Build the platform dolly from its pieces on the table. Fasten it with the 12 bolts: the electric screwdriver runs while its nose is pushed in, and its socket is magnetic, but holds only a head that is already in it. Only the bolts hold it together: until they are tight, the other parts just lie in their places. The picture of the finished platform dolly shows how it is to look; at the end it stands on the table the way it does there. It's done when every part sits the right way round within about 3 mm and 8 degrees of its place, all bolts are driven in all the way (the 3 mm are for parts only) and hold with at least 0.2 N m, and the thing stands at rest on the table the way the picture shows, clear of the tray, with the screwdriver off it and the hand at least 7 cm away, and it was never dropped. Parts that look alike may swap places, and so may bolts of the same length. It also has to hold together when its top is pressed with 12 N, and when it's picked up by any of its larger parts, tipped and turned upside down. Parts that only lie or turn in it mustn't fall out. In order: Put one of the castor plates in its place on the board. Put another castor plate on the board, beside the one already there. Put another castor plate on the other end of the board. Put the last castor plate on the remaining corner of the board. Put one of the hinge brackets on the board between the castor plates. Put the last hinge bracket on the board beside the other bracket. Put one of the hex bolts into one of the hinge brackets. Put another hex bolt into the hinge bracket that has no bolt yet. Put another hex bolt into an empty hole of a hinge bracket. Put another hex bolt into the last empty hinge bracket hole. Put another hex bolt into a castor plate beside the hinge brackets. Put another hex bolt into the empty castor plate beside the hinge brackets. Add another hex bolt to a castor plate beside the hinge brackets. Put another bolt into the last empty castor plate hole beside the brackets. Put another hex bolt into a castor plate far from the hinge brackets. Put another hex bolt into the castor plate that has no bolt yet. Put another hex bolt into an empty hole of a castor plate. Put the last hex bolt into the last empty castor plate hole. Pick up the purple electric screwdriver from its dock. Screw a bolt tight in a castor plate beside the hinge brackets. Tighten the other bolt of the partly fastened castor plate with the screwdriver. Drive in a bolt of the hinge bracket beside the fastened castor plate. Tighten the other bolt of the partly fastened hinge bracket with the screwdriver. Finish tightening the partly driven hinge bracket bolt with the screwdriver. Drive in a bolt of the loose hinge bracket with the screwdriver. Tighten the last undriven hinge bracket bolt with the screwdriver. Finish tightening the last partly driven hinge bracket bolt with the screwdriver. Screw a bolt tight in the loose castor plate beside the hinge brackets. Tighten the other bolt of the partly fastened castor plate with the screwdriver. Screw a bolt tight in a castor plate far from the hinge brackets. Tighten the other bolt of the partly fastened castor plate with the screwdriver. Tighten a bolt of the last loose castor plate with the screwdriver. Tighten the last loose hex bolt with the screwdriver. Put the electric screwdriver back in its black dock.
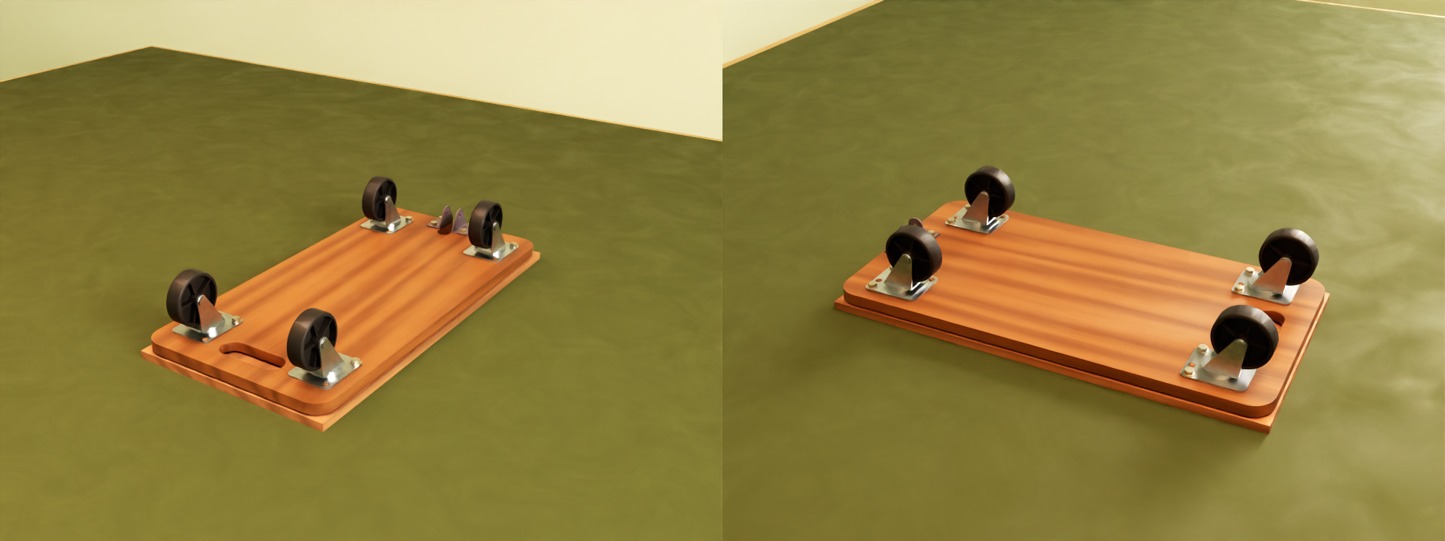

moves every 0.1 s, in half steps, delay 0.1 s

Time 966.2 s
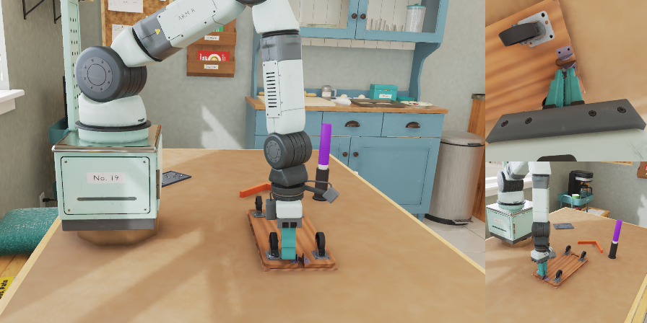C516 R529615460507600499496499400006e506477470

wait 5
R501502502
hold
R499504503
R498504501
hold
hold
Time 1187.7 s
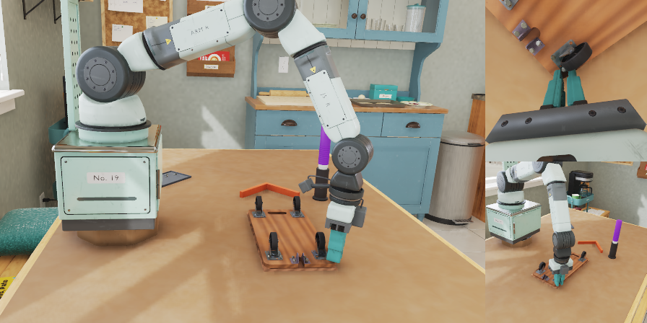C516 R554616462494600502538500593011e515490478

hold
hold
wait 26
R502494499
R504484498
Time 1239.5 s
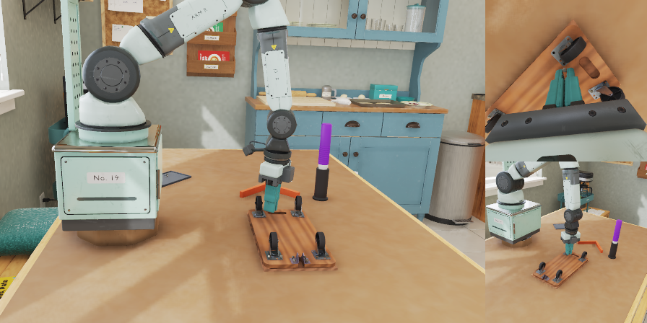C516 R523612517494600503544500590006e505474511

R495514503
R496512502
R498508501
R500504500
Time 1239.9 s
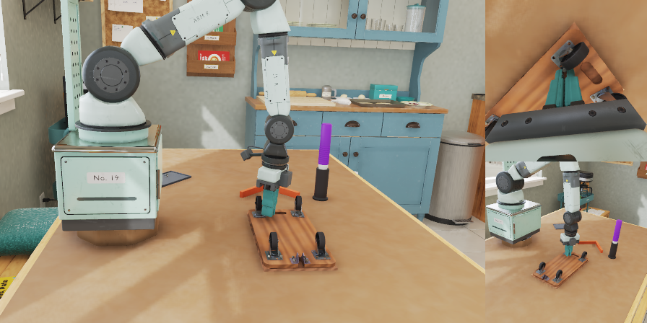C516 R522614517494600503544500590006e506476511

R500502500
hold
hold
R502500499
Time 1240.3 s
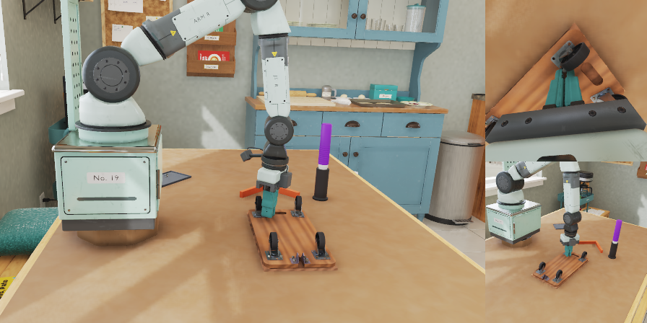C516 R522615517494600503544500590006e506477511

R501500497
R499500498
hold
R500502500
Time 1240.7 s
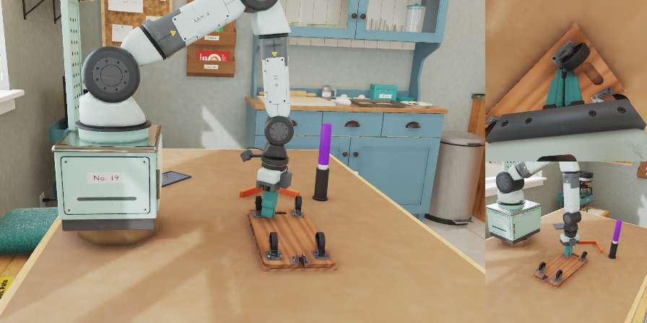C516 R522615517494600503544500590006e506477511

hold
hold
hold
hold
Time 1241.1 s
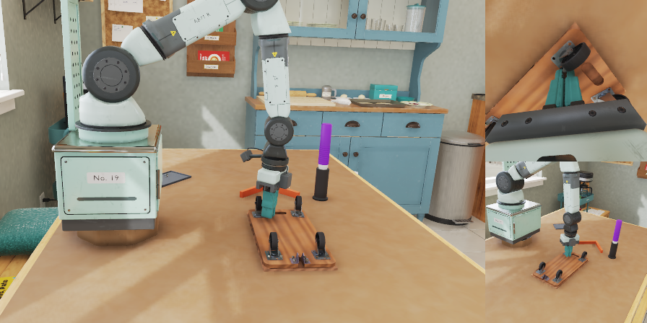C516 R522615517494600503544500590006e506477511

hold
hold
hold
hold
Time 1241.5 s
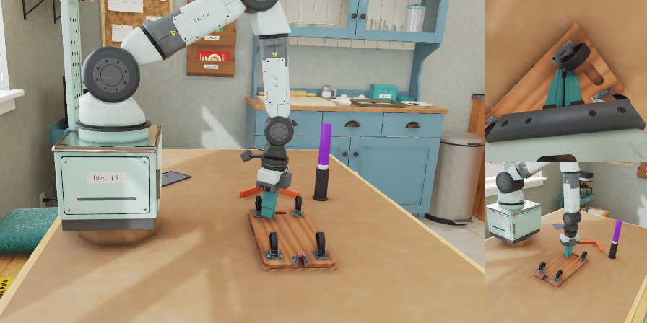C516 R522615517494600503544500590006e506477511

R502502499
hold
R502502499500500500515
R502502499500500500505
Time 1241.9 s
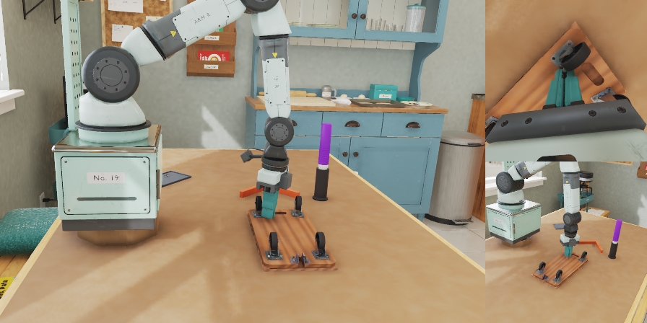C516 R522615517494600503544500590006e507477511

hold
hold
hold
hold
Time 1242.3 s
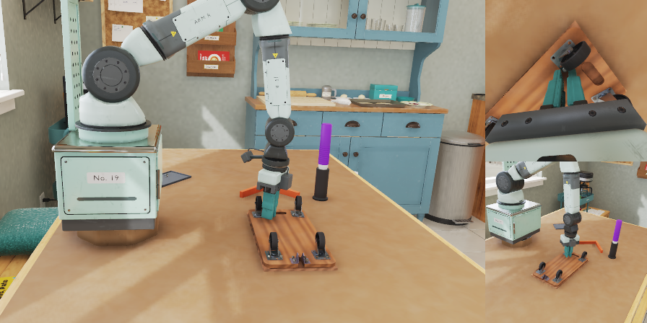C516 R522616517494600503544500590011e507477511

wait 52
R500498500
R502492499
R504482498500498500500
R506470499500494500500
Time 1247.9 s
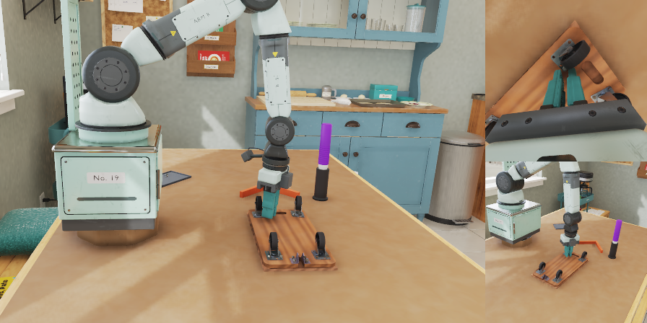C516 R523613516494600503543500590011e506476511

R512462501500484500521
R519466507502460499500
R526474512502438499500
R528480513502424499500
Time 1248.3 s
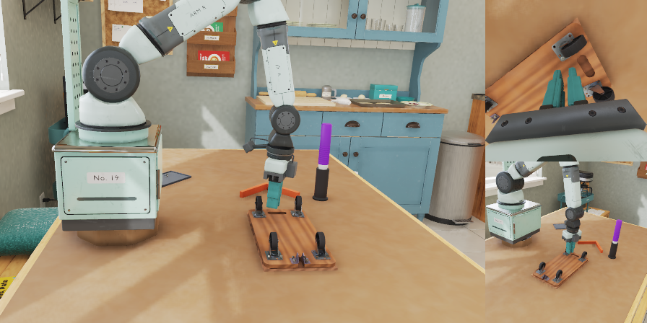C516 R526607518494600502518499598026e503471510

R527484516504418498500
R527484516504418498500
R529484515504416498500
R526484516502416499500
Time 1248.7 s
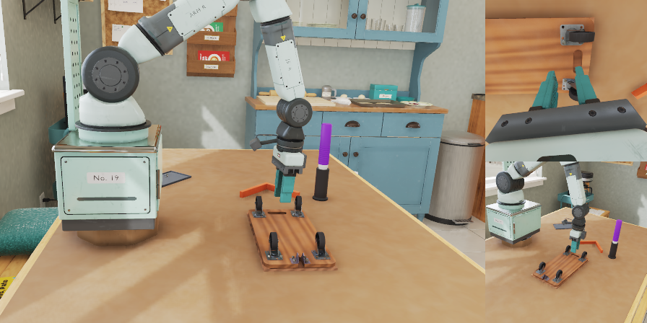C516 R533603521494600501451496587032e503471507

R523484516502418499500
R526484516504418500500
R527486516504420500500
R527486518504418498500
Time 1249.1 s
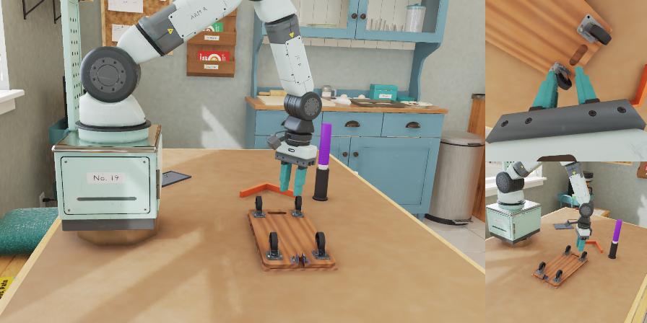C516 R538600524494600500413495550032e505472502

R527484518502422499500
R523486516503434501500
R516490510503452501500
R508494507502474499500
